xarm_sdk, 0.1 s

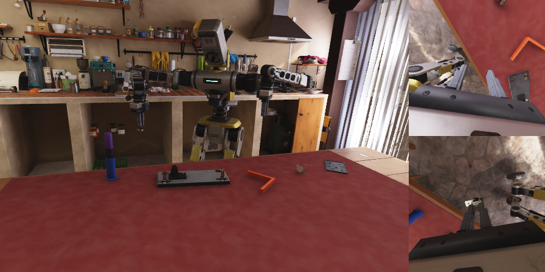R 475 -268 932, -1 1 -100, -100 -5 1, 12. L 279 354 1023, -1 0 -100, 100 -3 -1, 46. Base. Camera 1577 545 1274, -89 -35 -29, -38 93 3
right.set_servo_cartesian([474.5, -267.7, 931.7, 179.7, 0.5, -87.2])
right.set_gripper_position(95)
left.set_servo_cartesian([278.8, 353.6, 1022.8, -179.5, 0.2, 88.5])
left.set_gripper_position(359)
base.move(0.0, 0.0, 0.0)

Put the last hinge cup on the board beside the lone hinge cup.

right.set_servo_cartesian([477.0, -262.3, 932.4, 180.2, 0.4, -86.4])
right.set_gripper_position(2)
left.set_servo_cartesian([274.2, 356.3, 1022.8, -179.4, 0.1, 89.3])
base.move(45.1, 3.2, 6.9)
